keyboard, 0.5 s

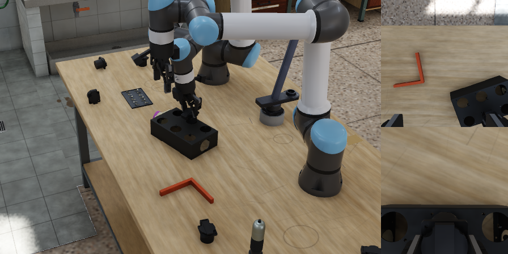R 16 1058 1715, 15 98 14, 70 0 -71, 49. L -76 821 1491, 0 100 0, -41 0 91, 85. Camera 1946, 1 55 83, 100 -2 0

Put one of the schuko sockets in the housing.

R> f2 s1 k2 j2 x14
